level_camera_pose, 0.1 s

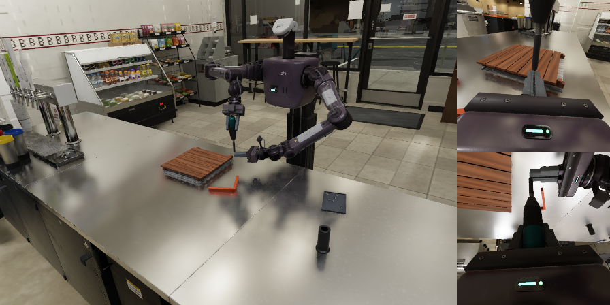R -14 504 1400, -16 82 -55, 96 -2 -30, 36. L 2 662 1409, -95 13 29, 29 0 96, 2. Base. Camera 751, -2 42 91, 100 6 0
R497626600484582445596498470036 L501666602405513529529500596002 B500500500

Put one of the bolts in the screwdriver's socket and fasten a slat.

R497626599484582446596500471026 L501665602405513529529500596000
